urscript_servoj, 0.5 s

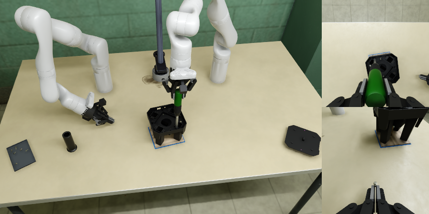R joints -33 45 -1 125 129 -51 -11, 358 -295 58, 0 71 -70, 100 -1 0, 2. L joints 51 33 31 60 -17 90 -24, 493 15 331, 0 -1 -100, 0 -100 1, 31. Camera 1292 -143 1121, -68 7 -73, 12 99 -1
servoj([-0.5712, 0.7855, -0.0171, 2.1886, 2.2557, -0.8819, -0.1969]) # right
rq_move(250) # right
servoj([0.8978, 0.5736, 0.5490, 1.0552, -0.2926, 1.5793, -0.4220]) # left
rq_move(164) # left

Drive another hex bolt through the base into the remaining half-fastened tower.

rq_move(255) # right
servoj([0.8958, 0.5785, 0.5458, 1.0692, -0.2951, 1.5658, -0.4186]) # left
rq_move(193) # left
